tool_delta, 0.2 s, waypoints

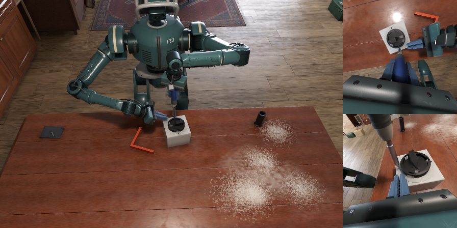R -44 1002 817, 80 57 18, 22 0 -98, 4. L 6 853 830, 0 100 0, -93 0 37, 29. Base. Camera 1121, -1 77 64, 100 1 0

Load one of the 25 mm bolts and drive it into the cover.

R500500500500500500503 L500500500500500500471 B500500500
